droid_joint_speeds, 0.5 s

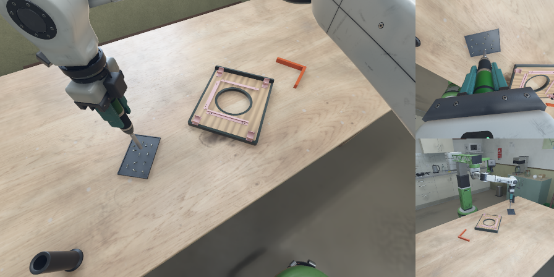R joints 20 98 -102 81 -80 80 9, 830 197 211, -1 0 -100, 76 -65 0, 31. Torso joints 404. Base. Head -31 59. Camera 500 160 549, 44 -27 -86, -52 -85 0

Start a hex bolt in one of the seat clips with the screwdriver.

[-0.04, -0.02, -0.02, -0.03, -0.01, -0.01, 0.01, 1.00, 0.000, 0.000, 0.000, 0.000, 0.00, 0.00]
